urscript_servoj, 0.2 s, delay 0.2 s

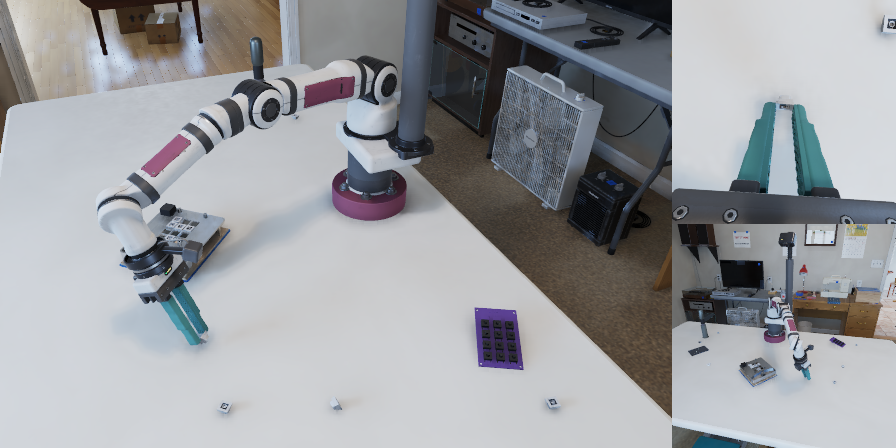R joints -24 76 36 -8 93 31, 450 293 29, -28 24 -93, 65 76 0, 16. Camera 478 984 721, -30 -75 -59, -93 38 0
servoj([-0.4240, 1.3254, 0.6366, -0.1335, 1.6234, 0.5356])
rq_move(204)

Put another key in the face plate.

servoj([-0.4256, 0.9860, 1.1442, -0.1628, 1.2600, 0.6938])
rq_move(226)
